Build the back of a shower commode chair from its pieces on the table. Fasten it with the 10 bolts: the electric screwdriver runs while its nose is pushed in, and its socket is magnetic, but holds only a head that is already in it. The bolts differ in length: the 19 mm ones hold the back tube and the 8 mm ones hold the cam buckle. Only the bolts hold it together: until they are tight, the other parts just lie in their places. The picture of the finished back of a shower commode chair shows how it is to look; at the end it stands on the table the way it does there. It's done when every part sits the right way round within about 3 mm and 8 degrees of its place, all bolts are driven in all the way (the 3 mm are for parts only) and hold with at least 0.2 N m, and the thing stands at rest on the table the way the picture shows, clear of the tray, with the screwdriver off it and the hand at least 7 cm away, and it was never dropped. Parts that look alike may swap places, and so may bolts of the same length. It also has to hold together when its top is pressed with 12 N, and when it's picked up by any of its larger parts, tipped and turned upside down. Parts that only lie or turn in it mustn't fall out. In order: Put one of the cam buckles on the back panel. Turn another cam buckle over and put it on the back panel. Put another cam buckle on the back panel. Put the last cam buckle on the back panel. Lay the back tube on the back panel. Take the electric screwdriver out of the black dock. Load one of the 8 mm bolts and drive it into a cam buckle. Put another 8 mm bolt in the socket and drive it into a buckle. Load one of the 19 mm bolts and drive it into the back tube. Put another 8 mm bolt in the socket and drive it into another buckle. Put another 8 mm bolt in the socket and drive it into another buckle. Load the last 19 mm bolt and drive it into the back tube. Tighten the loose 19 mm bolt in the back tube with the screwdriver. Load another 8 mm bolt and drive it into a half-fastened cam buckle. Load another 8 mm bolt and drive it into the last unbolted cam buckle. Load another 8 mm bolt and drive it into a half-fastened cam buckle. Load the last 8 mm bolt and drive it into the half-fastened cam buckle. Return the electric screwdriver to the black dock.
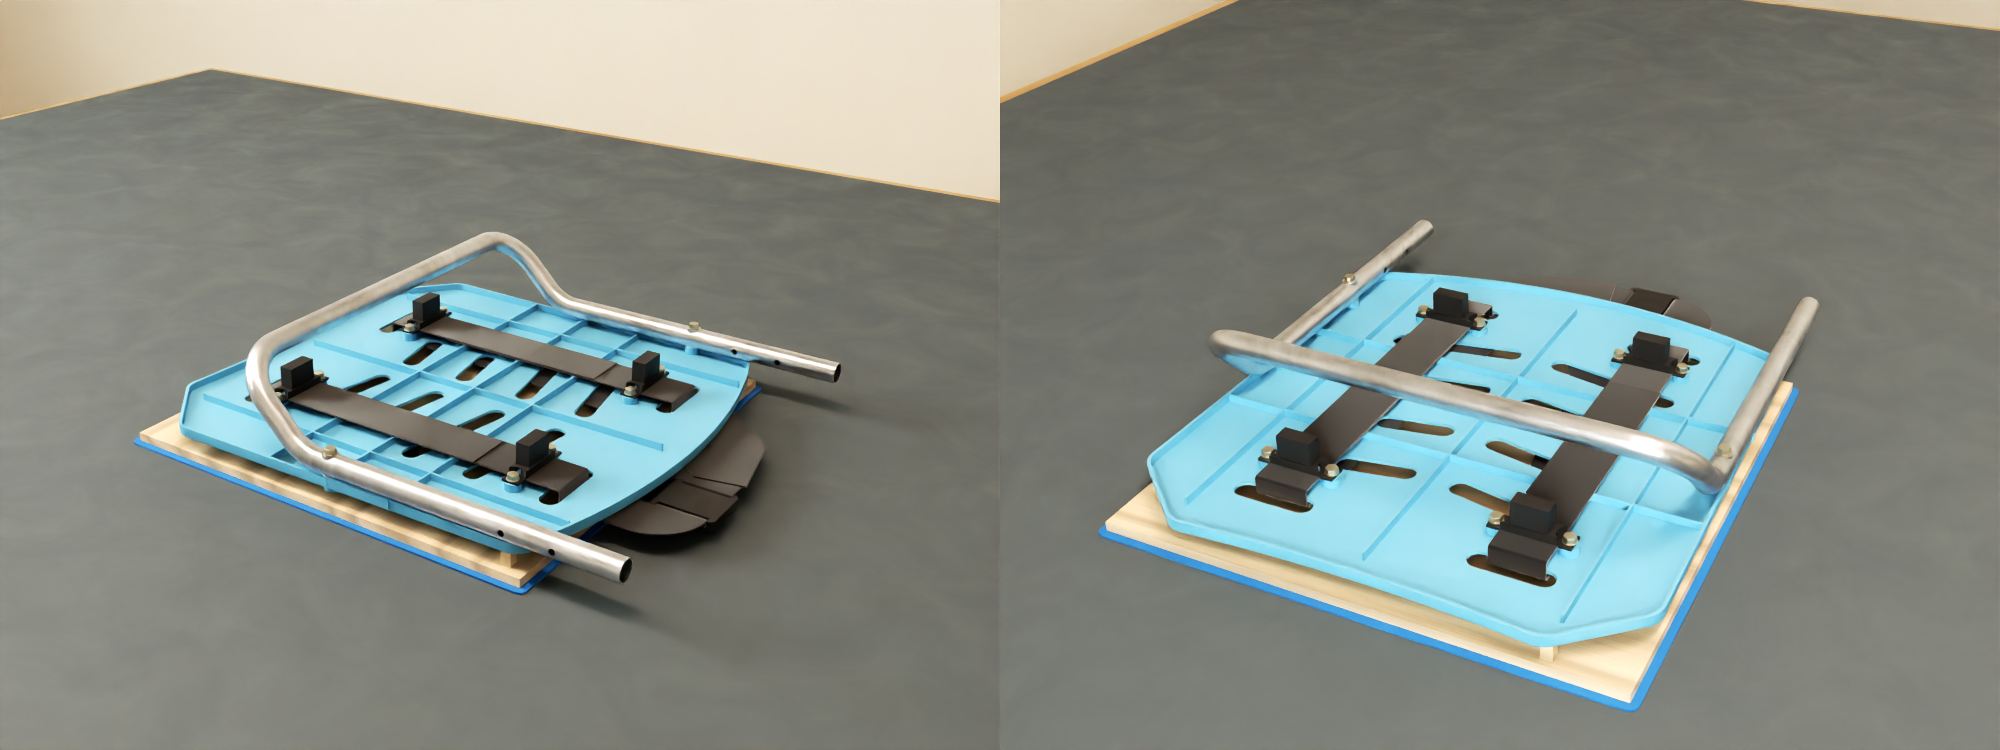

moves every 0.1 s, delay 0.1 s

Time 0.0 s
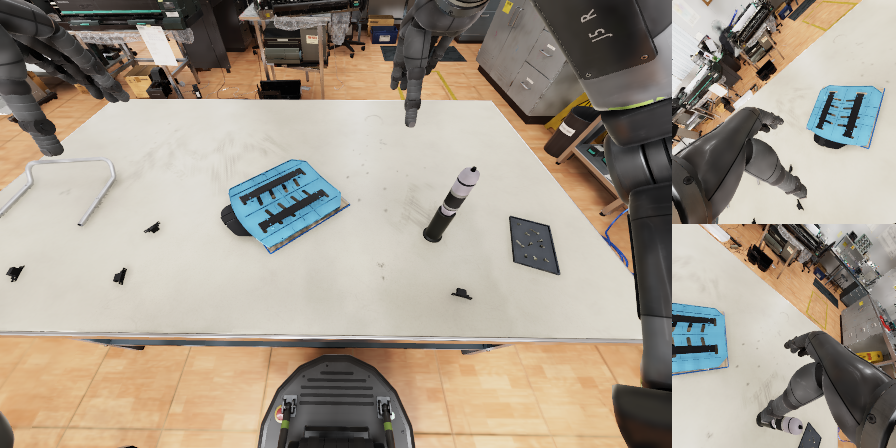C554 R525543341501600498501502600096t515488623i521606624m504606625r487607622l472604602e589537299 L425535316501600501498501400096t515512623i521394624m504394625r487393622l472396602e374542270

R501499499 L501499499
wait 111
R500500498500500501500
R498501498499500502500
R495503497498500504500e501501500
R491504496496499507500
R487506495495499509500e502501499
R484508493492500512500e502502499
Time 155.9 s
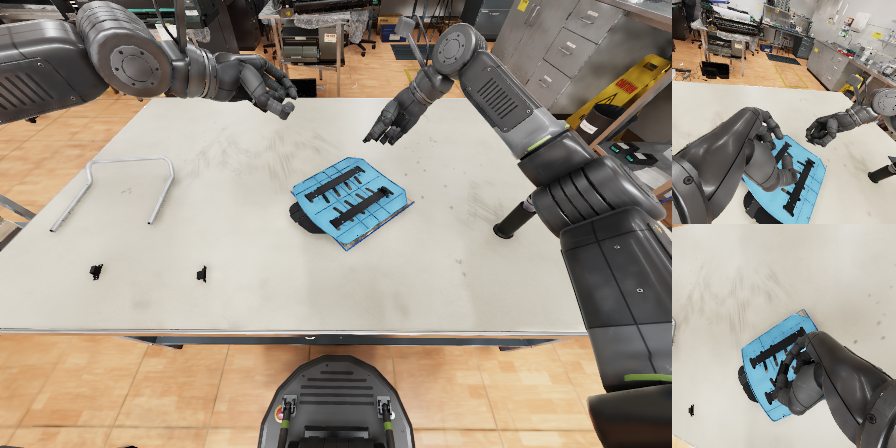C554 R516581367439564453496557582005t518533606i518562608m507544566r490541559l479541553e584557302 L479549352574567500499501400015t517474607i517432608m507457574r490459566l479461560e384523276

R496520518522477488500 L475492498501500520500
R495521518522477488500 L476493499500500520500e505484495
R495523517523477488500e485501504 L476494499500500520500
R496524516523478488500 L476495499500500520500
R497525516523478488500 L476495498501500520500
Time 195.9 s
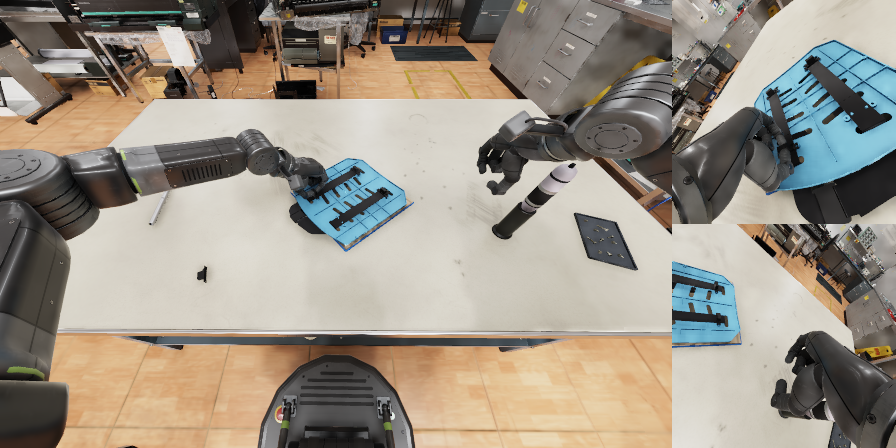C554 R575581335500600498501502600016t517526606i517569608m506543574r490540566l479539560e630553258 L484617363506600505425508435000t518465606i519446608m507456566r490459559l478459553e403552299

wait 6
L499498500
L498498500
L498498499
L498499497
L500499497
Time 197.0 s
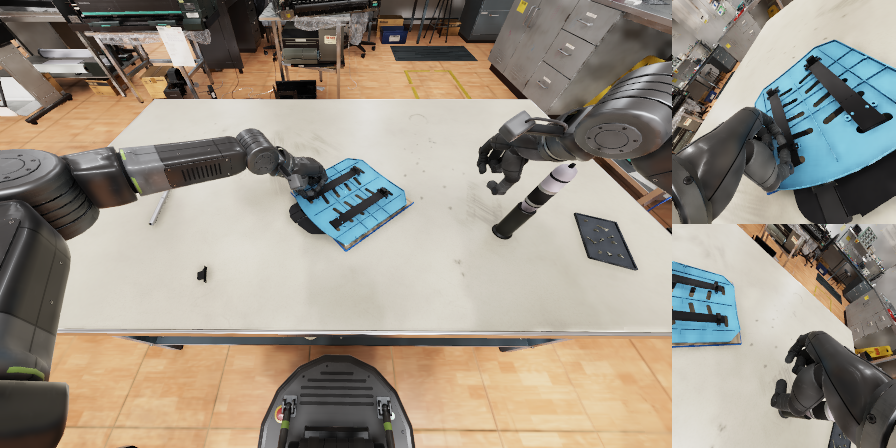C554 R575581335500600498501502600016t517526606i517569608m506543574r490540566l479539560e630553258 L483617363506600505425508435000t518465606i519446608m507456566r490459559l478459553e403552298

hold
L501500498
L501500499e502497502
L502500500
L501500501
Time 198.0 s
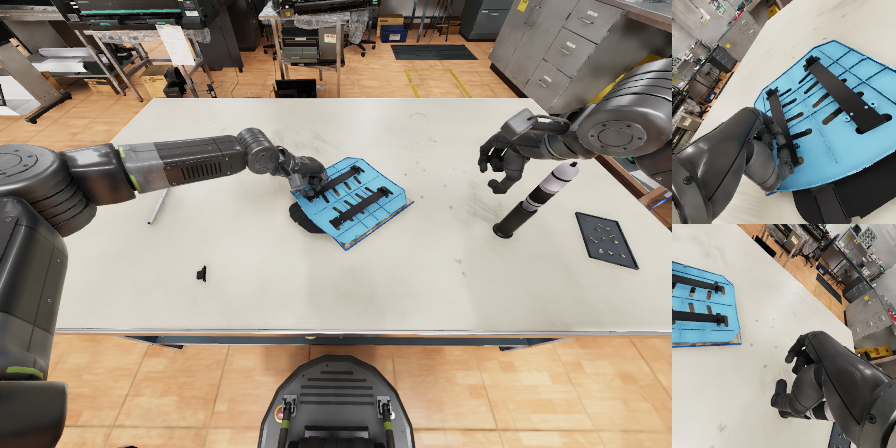C554 R575581335500600498501502600016t517526606i517569608m506543574r490540566l479539560e630553258 L484617363506600505425508435000t518465606i519446608m507456566r490459559l478459553e403551299

L500499498
hold
hold
hold
hold
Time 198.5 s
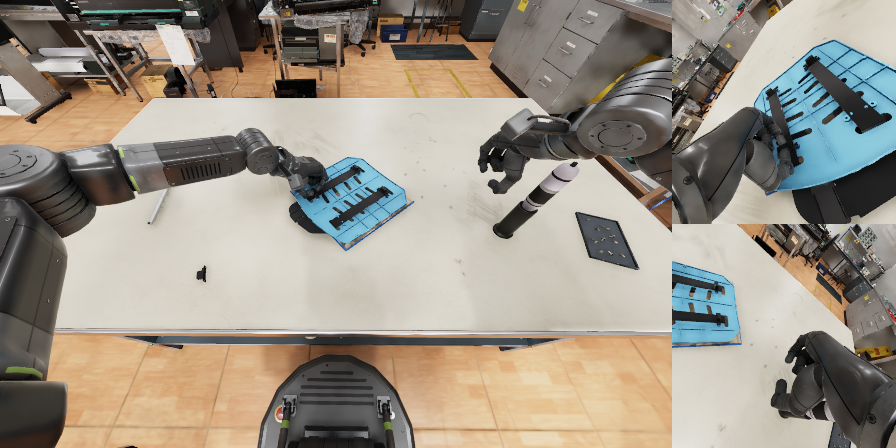C554 R575581335500600498501502600016t517526606i517569608m506543574r490540566l479539560e630553258 L484617362506600505425508435000t518465606i519446608m507456566r490459559l478459553e403551299

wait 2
L499499499
hold
L498499500
L498499499
L498499498
hold
L500499498
hold
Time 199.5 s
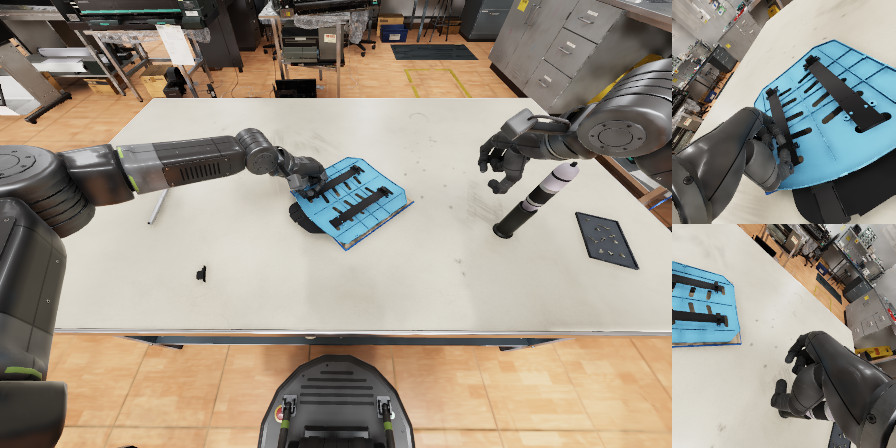C554 R575581335500600498501502600016t517526606i517569608m506543574r490540566l479539560e630553258 L483617362506600505425508435000t518465606i519445608m507456566r490459559l478459553e403551298

L501499498
L501500499
L501500500
L500500500
L499500500
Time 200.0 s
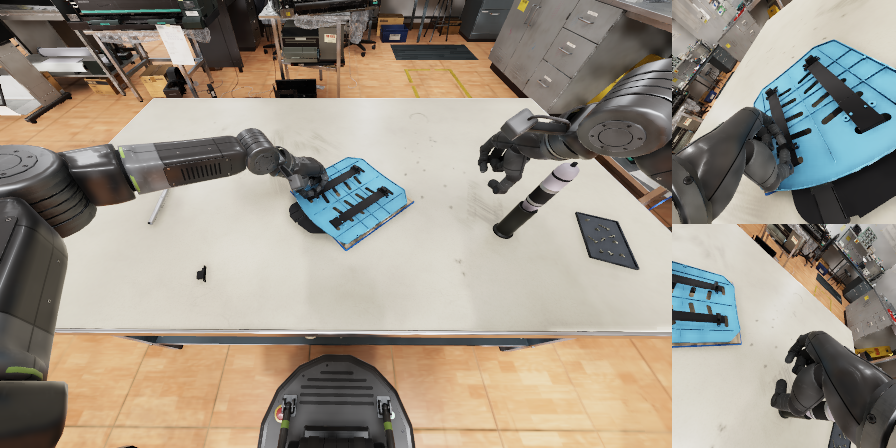C554 R575581335500600498501502600016t517526606i517569608m506543574r490540566l479539560e630553258 L484617362506600505425508435000t517465606i519446608m507456566r490459559l478459553e404551299

L498500500
L497500500
L498500499
L499500498
L500500498
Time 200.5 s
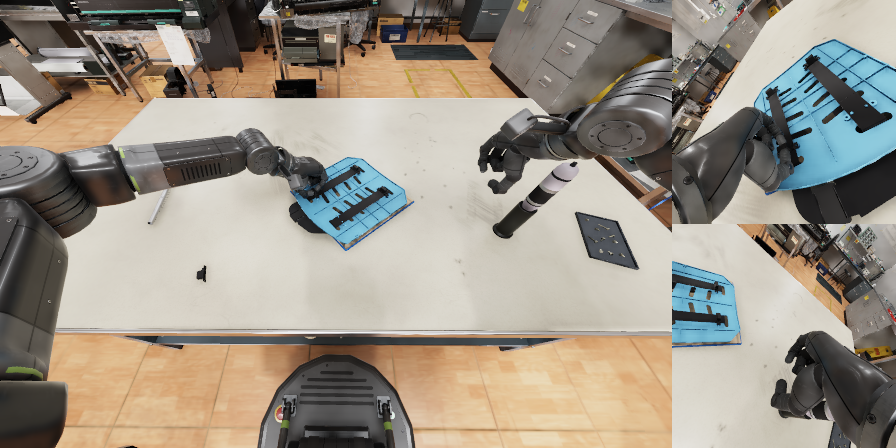C554 R575581335500600498501502600016t517526606i517569608m506543574r490540566l479539560e630553258 L483617363506600505425508435000t518465606i519446608m507456566r490459559l478459553e403551299

hold
Lt501497499
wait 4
Lt500499499i500502499
Lt500501500i500501500
Li500499500
Lt500502500i500498500
Lt500503500i500497500
Lt500503500i500497500
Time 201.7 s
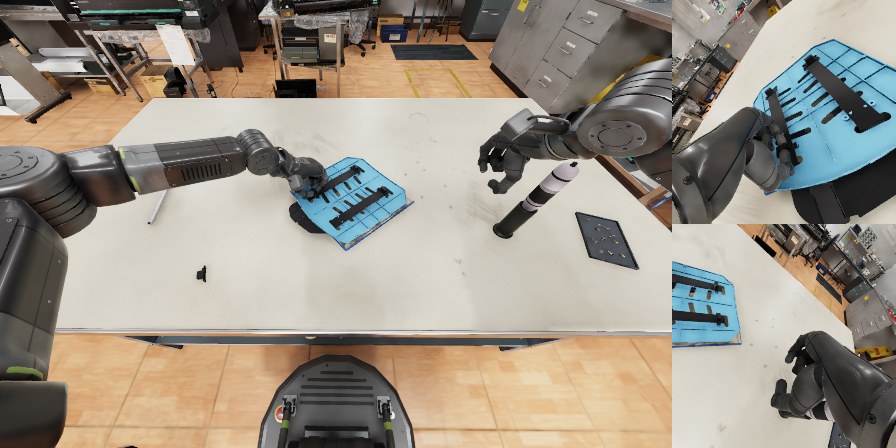C554 R575581335500600498501502600016t517526606i517569608m506543574r490540566l479539560e630553258 L484617362506600505425508435001t517466606i519445608m507456566r490459559l478459553e403551299

Lt500505501i499492500m500500503r500500502l500500502
Lt500502501m500501505r500500503l500501504
Lm499500506r500500503
Lt500499500m499500504l501501503
L498495501m500500503r500500502l501501502
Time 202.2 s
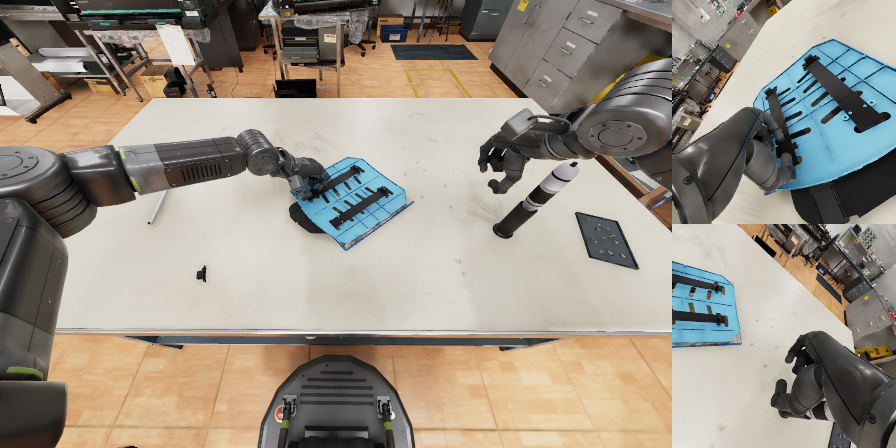C554 R575581335500600498501502600016t517526606i517569608m506543574r490540566l479539560e630553258 L484617362506600505425508435010t517471607i518436608m506457572r490459562l478460557e403551299

L496490503m500500502r500500502l500500502
L494484505l500500502
L494482505r500500501
L495485504r500501501
L497491502
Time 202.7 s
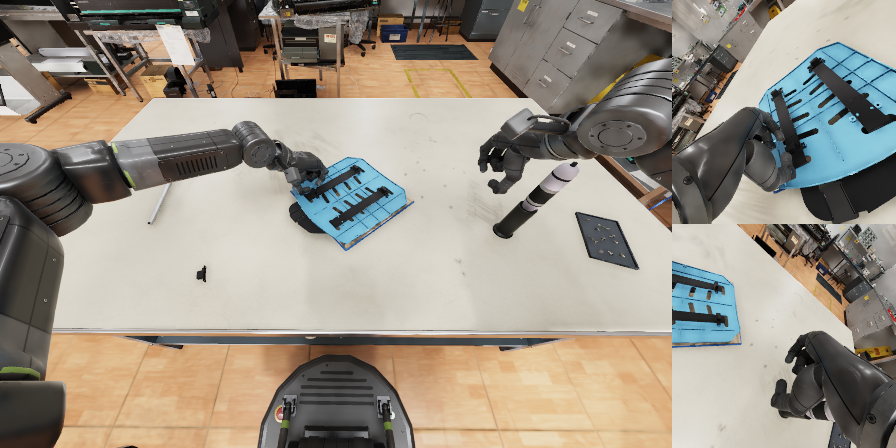C554 R575581335500600498501502600016t517526606i517569608m506543574r490540566l479539560e630553258 L482612364506600505425508435009t517470607i518436608m506457574r490459565l478461560e403549298

hold
Lr500500501
hold
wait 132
L497498497500502500500t500504500i500497500
L490494490501508500500i499496500
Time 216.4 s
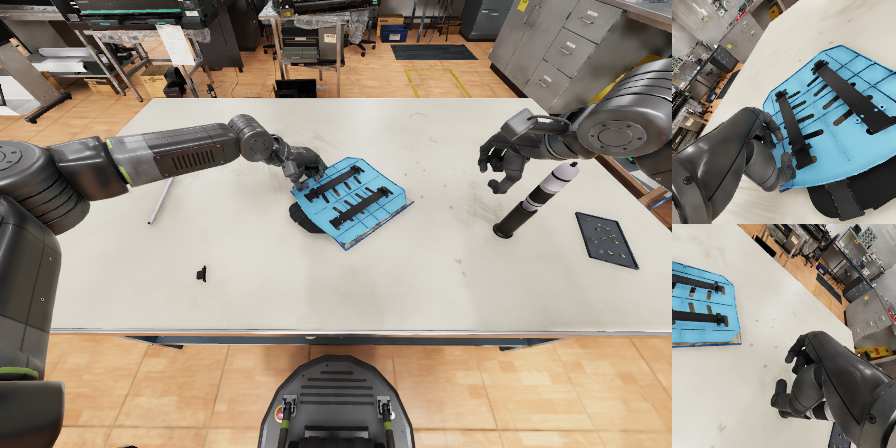C554 R575581335500600498501502600016t517526606i517569608m506543574r490540566l479539560e630553258 L481611365506600505424508435011t517471607i518435608m506457574r490459566l478461560e402549298

L481490480501516500500
L471486470502526500500t500502500
L464484464502532500500e469507476
L461484461502535500500
L461485460501536501500
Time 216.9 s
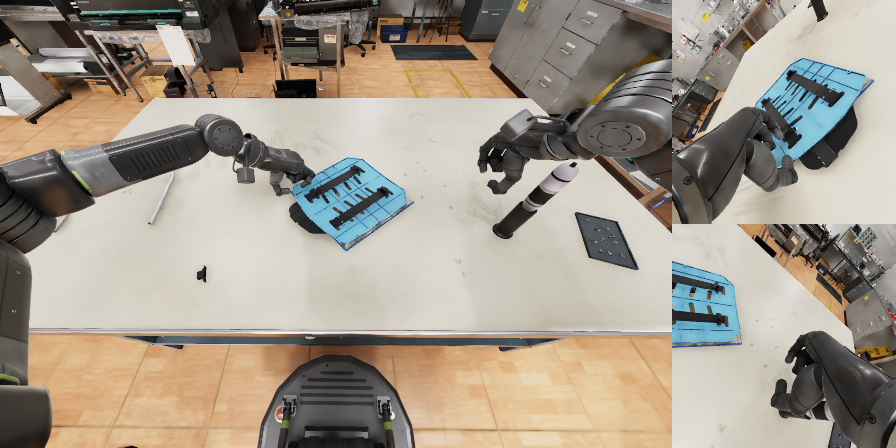C554 R575581335500600498501502600016t517526606i517569608m506543574r490540566l479539560e630553258 L468606352508600505405509470016t518475607i517432608m506456574r490459566l478461560e390553289

L461490460501536501500
L461492460501536501500
L461495460501536501500
L461497460502536501500e485500484
L460500460502536501500
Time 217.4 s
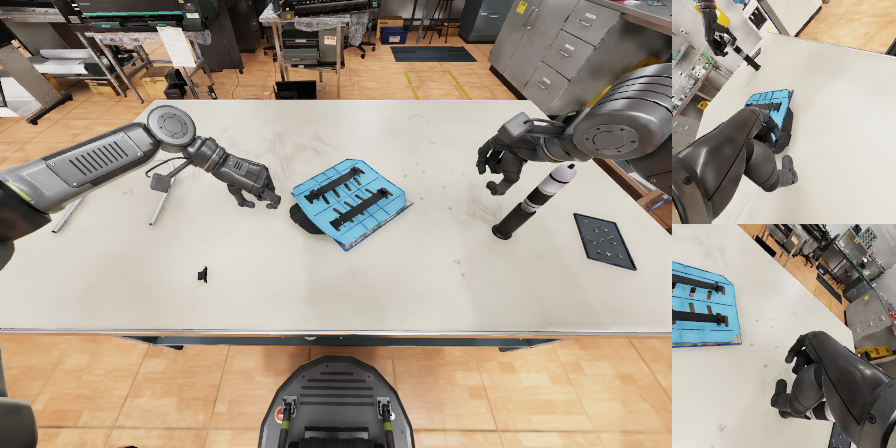C554 R575581335500600498501502600016t517526606i517569608m506543574r490540566l479539560e630553258 L452603336509600504402508521016t518475607i517432608m506456574r490459566l478461560e382555281

L460503460501536501500
L461505460501535501500
L462509460501535502500e490499485
L461512460502536502500
L461515460502536502500
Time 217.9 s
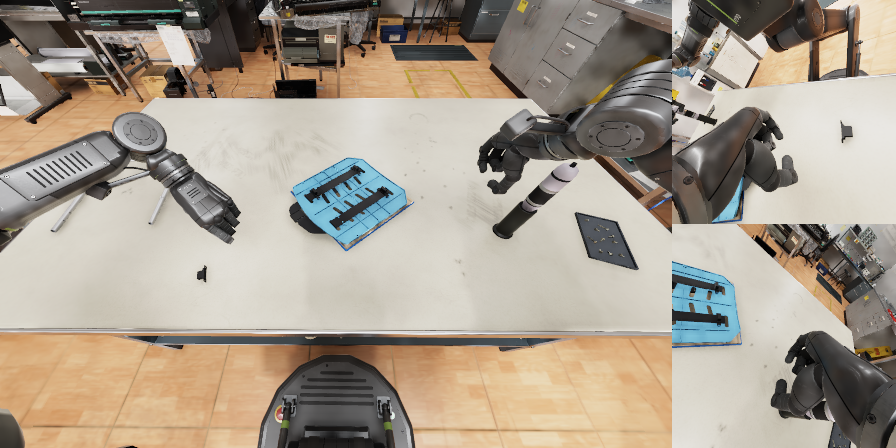C554 R575581335500600498501502600016t517526606i517569608m506543574r490540566l479539560e630553258 L434605318509600503429505571016t518475607i517432608m506456574r490459566l478461560e375555273

L460518461501536502500
L465519465501532502500
L477519475500522501500
L489516487500512501500
L497510496
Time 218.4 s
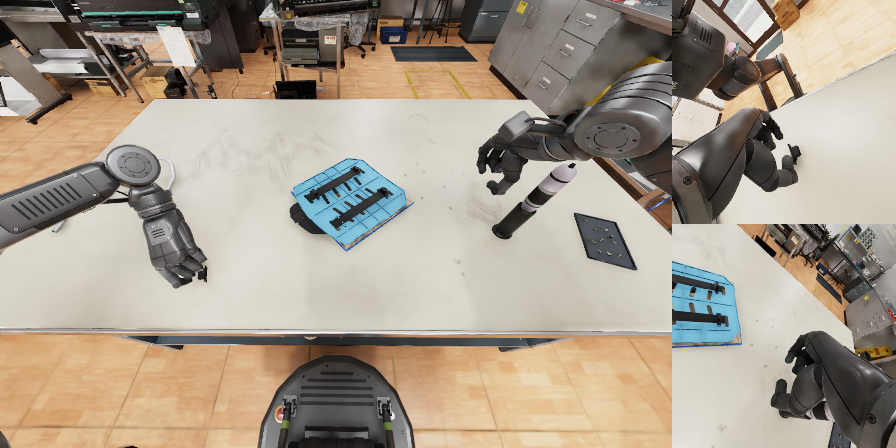C554 R575581335501600498501502600016t517526606i517569608m506543574r490540566l479539560e630553258 L419614304509600501470502595016t518475607i517432608m506456574r490459566l478461560e371557264

L500503499
hold
hold
hold
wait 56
L500500499501500497500
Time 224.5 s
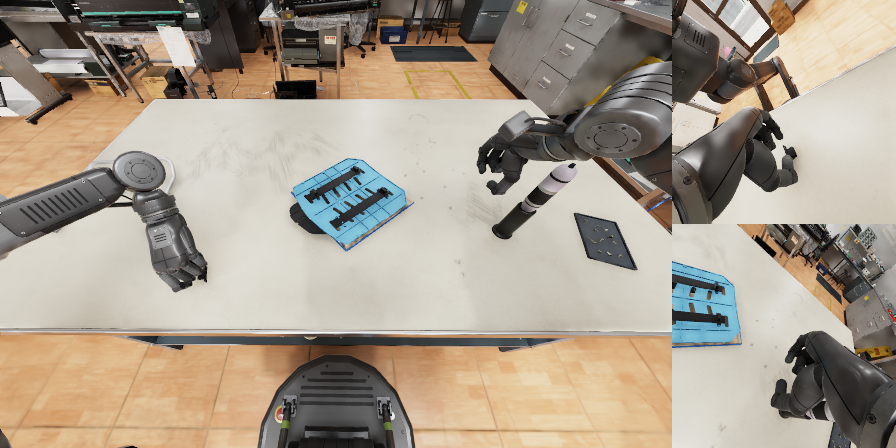C554 R575581335500600498501502600016t517526606i517569608m506543574r490540566l479539560e630553258 L419615303508600501472502596016t518475607i517432608m506456574r490459566l478461560e371557265

L499502499503500489500
L499503499506500480500
L498504498508500475500
L499504498508500474500
L500505499508500475500
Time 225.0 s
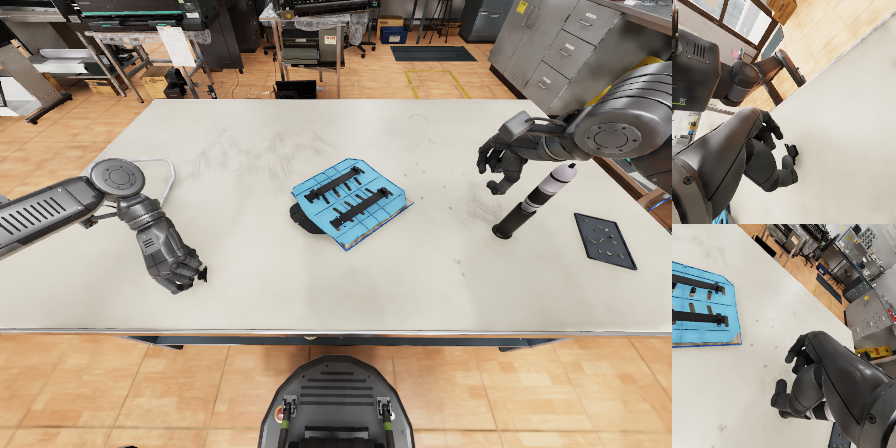C554 R575581335500600498501502600016t517526606i517569608m506543574r490540566l479539560e630553258 L420617303533594508472502596016t518475607i517432608m506456574r490459566l478461560e368558258

L500505499508500475500
L500506499508500475500
L500507499507501476500
L501509500506501482500
L502510500504500489500e500511497
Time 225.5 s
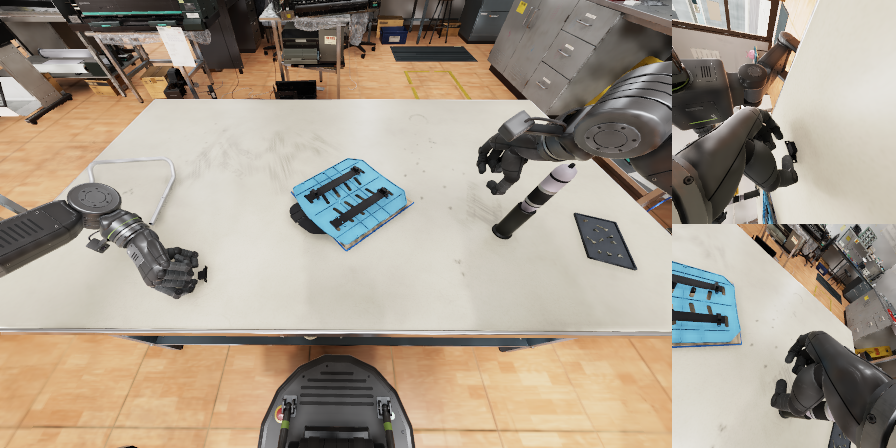C554 R575581335501600498501502600016t517526606i517569608m506543574r490540566l479539560e630553258 L421620304567572518473501596016t518475607i517432608m506456574r490459566l478461560e365560250

L502507499502500495500
L502504499
hold
hold
hold
hold
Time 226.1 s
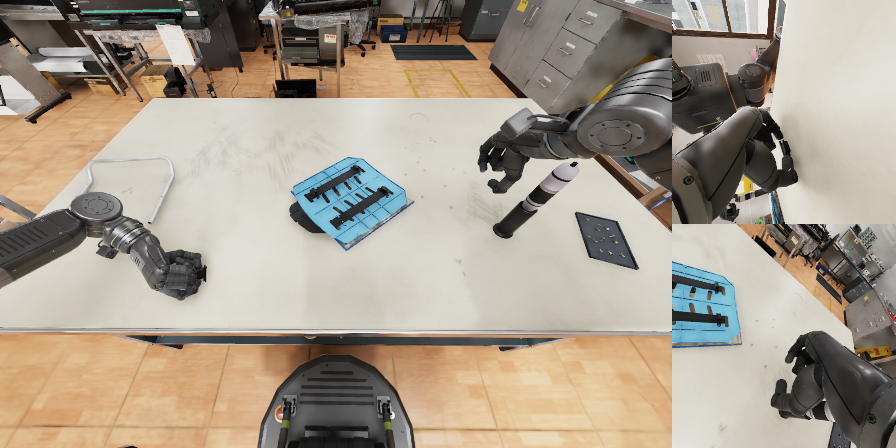C554 R575580335501600498501502600016t517526606i517569608m506543574r490540566l479539560e630553258 L422622304572567519473501596016t518475607i517432608m506456574r490459566l478461560e365562249

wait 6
L500500499
hold
L500501499t500495500i501506500
hold
Li501506500
Li500506500
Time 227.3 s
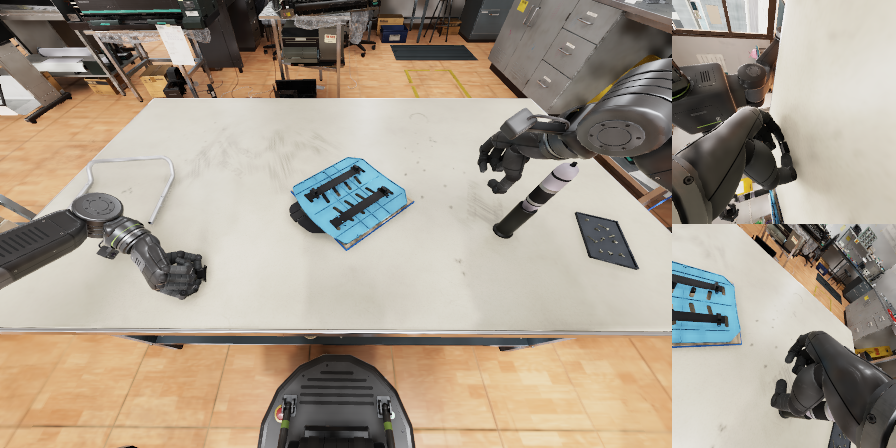C554 R575580335501600498501502600016t517526606i517569608m506543574r490540566l479539560e630553258 L422622304572567519473501596009t517471607i518436608m506456574r490459566l478461560e365562249

Lt500498500i500506500
Lt500498500i501506500
L500499500t500501499i500502498
L500497500t501499498i501503497m500500498r500500498l501500498
L501493500m500500497r500500497l501500497
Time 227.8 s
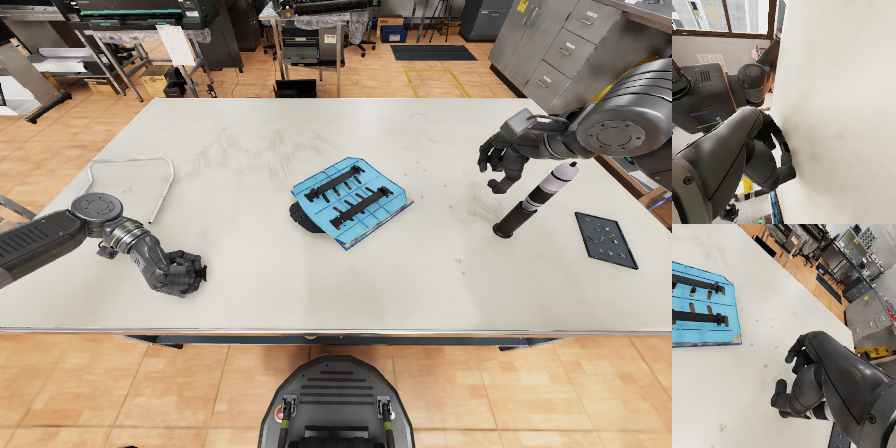C554 R575581335501600498501502600016t517526606i517569608m506543574r490540566l479539560e630553258 L422622303571567519473501596007t517470606i518440607m506457574r490459566l479461560e365562249

L501488499t500497499i500503499m500500497
L501486499m500500497r500500497l500500497
L500486499m500500497r500500497
L500489499m500500497l500500498
L500493499m500500497r500499498l500499498
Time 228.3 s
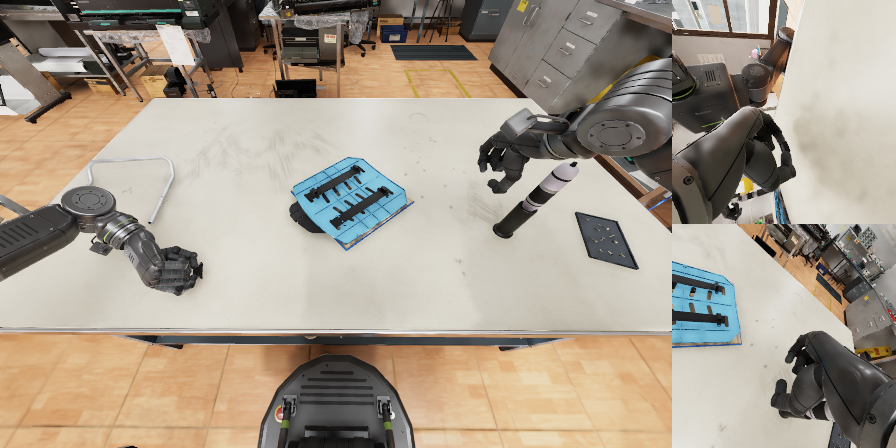C554 R575580335501600498501502600016t517526606i517569608m506543574r490540566l479539560e630553258 L422617303571567519473501596006t518469606i518440608m506456569r490460561l479461556e365561248

Lr500499498
Ll500499499
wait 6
Li501504499
hold
hold
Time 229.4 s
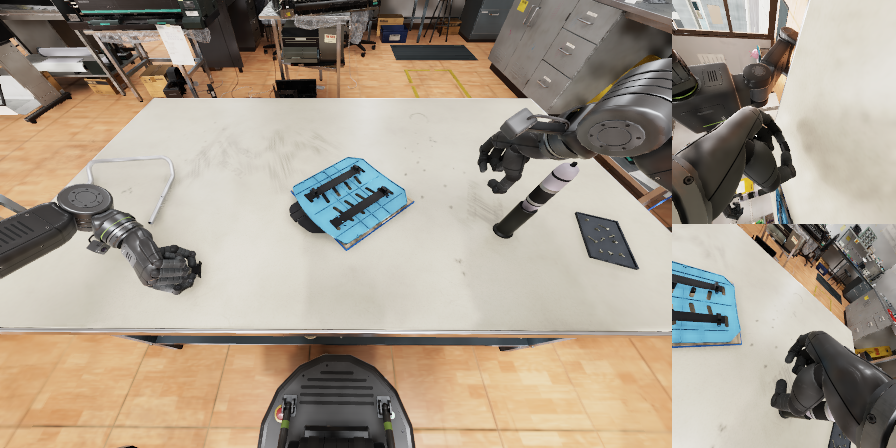C554 R575580335501600498501502600016t517526606i517569608m506543574r490540566l479539560e630553258 L422616303572567519473501596006t518469606i518440608m506456566r490459559l478460554e365560248

hold
hold
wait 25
Li500504498
hold
hold
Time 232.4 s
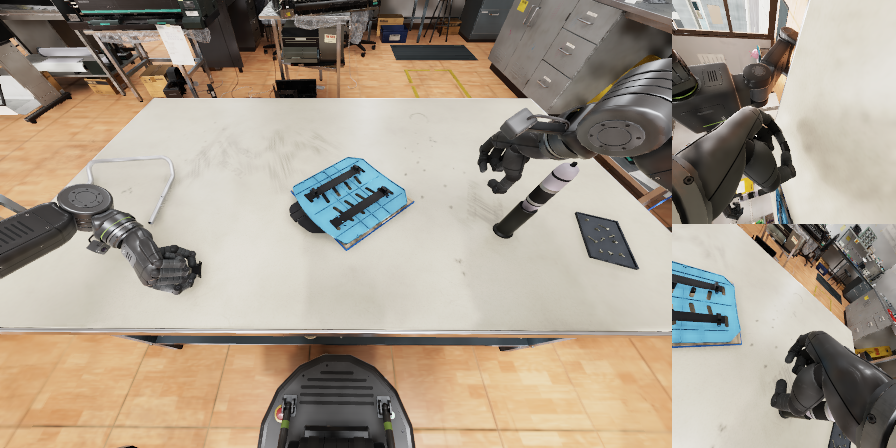C554 R575580335501600498501502600016t517526606i517569608m506543574r490540566l479539560e630553258 L422616303572567519473501596006t518469606i518440608m506456566r490459559l478460554e365560248

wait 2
L501498500500500501500
L503497501500503506500
L506495503501506512500
L509492506502510520500
L511491508503513525500
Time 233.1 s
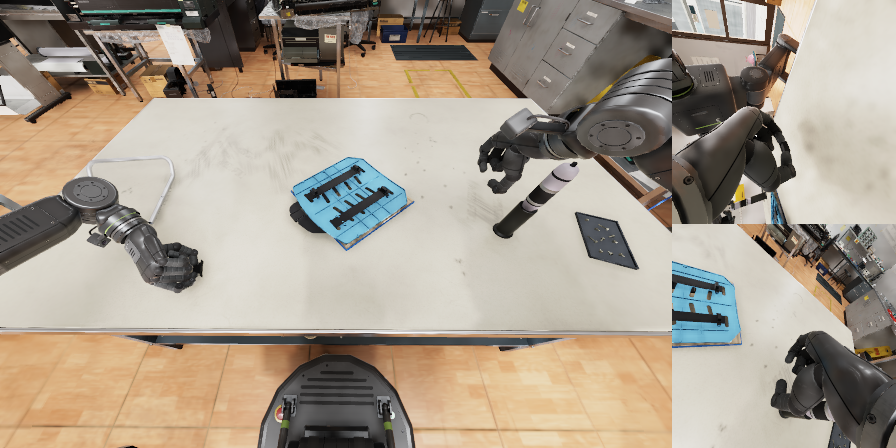C554 R575580335501600498501502600016t517526606i517569608m506543574r490540566l479539560e630553258 L423615304566574516478498598006t518469606i518440608m506456566r490459559l478460554e365560250

L512491508503515529500
L513492508503515530500m500499500
L513493508504514530500
L514495507504515529500
L514496506504515530500e527492543
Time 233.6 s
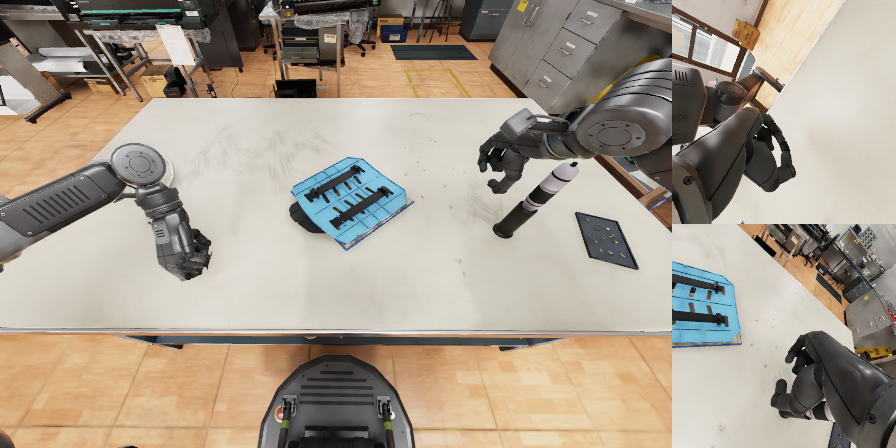C554 R575581335501600498501502600016t517526606i517569608m506543574r490540566l479539560e630553258 L428613308524597510508488599006t518469606i518440608m506456566r490459559l478460554e374562269

L514497507503515530500e531482545
L514498507503514529500e535472545
L514500506503515529500e540469546
L514501506503515529500e546468544
L512504506503514529500e551470540
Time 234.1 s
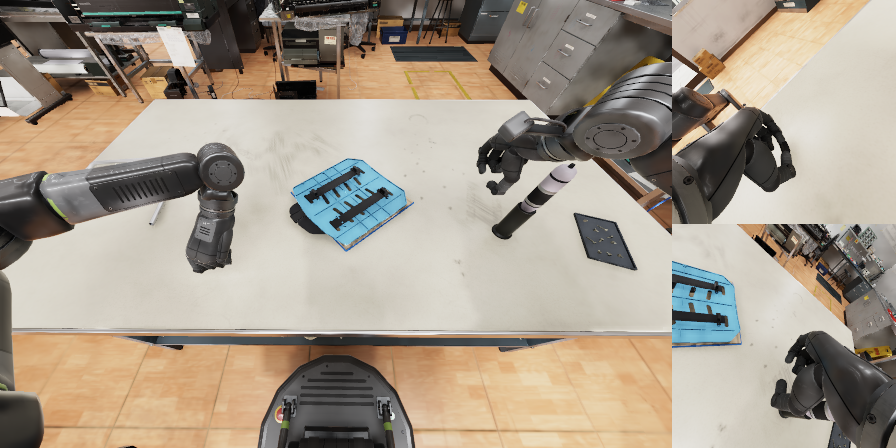C554 R575581335501600498501502600016t517526606i517569608m506543574r490540566l479539560e630552258 L433613312484598513534493594006t518469606i518440608m506456566r490459559l478460554e387553286

L509510505503511523500e547477531
L506517502502508516500e537487522
L502517500e522496512
L500513500
L499507499e504498502
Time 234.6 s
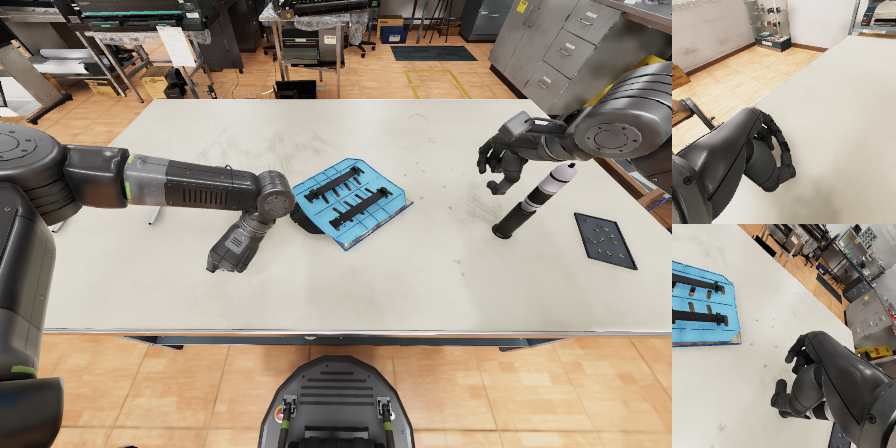C554 R575581335500600498501502600016t517526606i517569608m506543574r490540566l479539560e630553258 L435619314459589520548502588006t518469606i518440608m506456566r490459559l478460554e405545300

L500503498500500500500
L500499499
L500499499
hold
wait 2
L499501499
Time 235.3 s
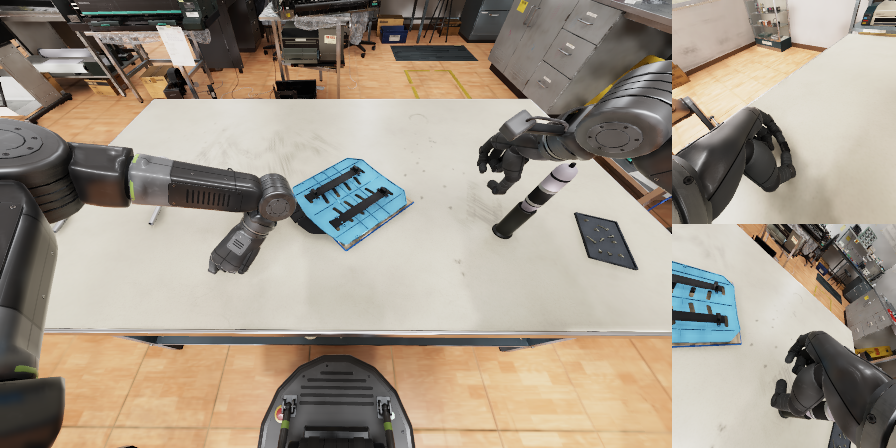C554 R575581335500600498501502600016t517526606i517569608m506543574r490540566l479539560e630553258 L435620314459589520548502588006t518469606i518440608m506456566r490459559l478460554e407544300

L499502499
L499502499
L500502500
L501501499
L502501498
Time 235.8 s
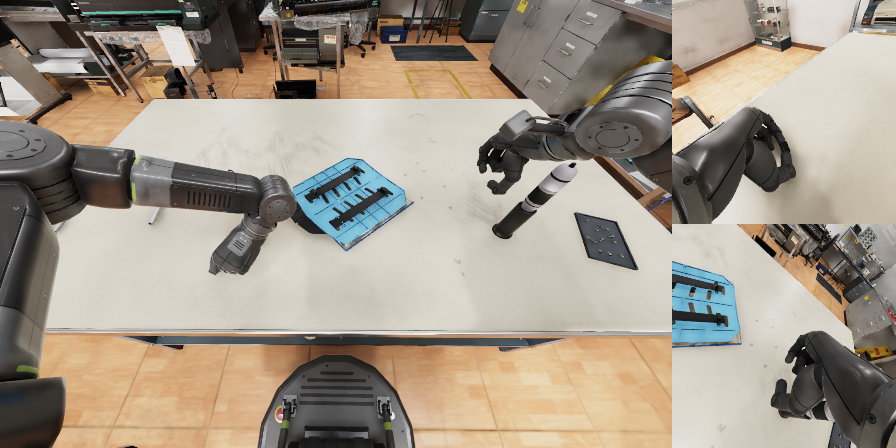C554 R575581335500600498501502600016t517526606i517569608m506543574r490540566l479539560e630553258 L436621314459589520548502588006t518469606i518440608m506456566r490459559l478460554e407545301

L502501498
L502501498
L501501498
hold
hold
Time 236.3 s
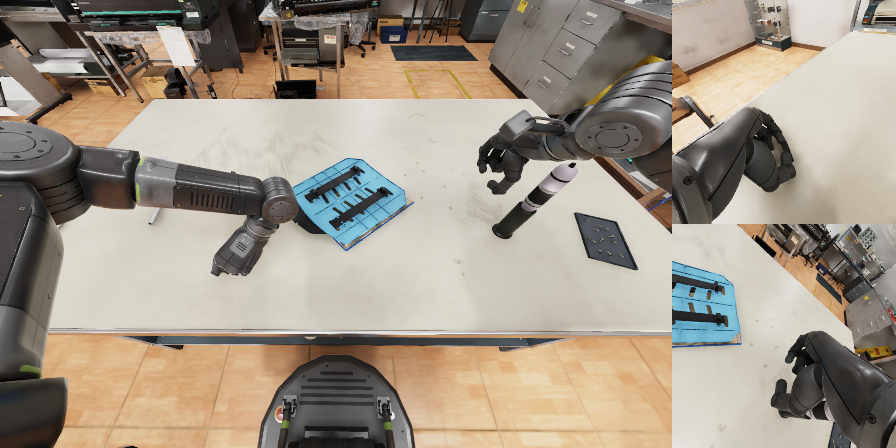C554 R575581335500600498501502600016t517526606i517569608m506543574r490540566l479539560e630553258 L436622313459589520548502588006t518469606i518440608m506456566r490459559l478460554e408545301

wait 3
Li501503499
Lt500499500i500502500
Lt500501500i500499500
hold
Lt500502500i500498500
Lt500503501i500498500
Lt499505502i499496500
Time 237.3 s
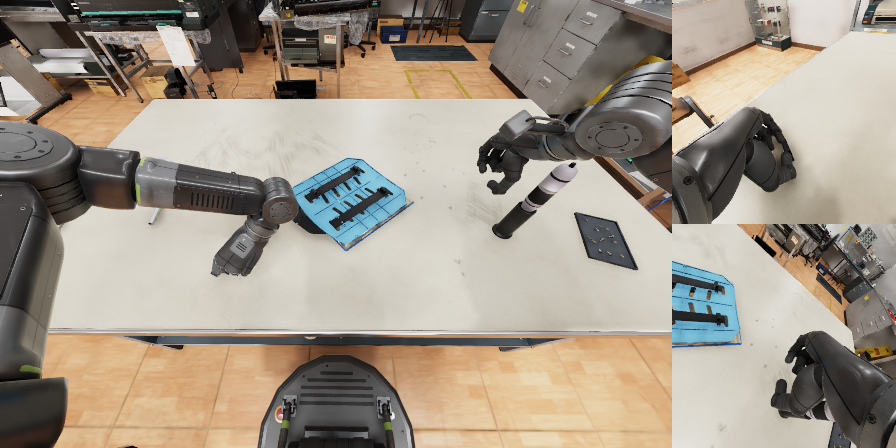C554 R575581335500600498501502600016t517526606i517569608m506543574r490540566l479539560e630553258 L436622313459589520548502588009t518470606i518438608m506456566r490459559l478460554e408545301

Lt499505500i499493499m500501503r500500502l500501502
Lt499502499i499495499m500501505r500502503l501502503
Lt500500499m500500506r500502503
Lm500500504r500501503l501501502
L500494499m500500503l500500502
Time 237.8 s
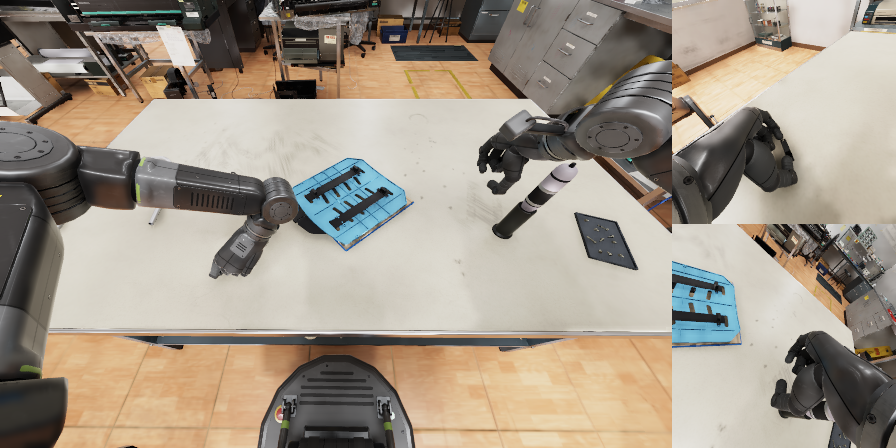C554 R575581335500600498501502600016t517526606i517569608m506543574r490540566l479539560e630553258 L436622313459589520548502588016t517475607i517432607m506456571r490460562l479461556e408545301

L501488499r500500502e501489499
L501482498l500500501e503480499
L502481498r500499502l500500501
L501486498
Ll500499501
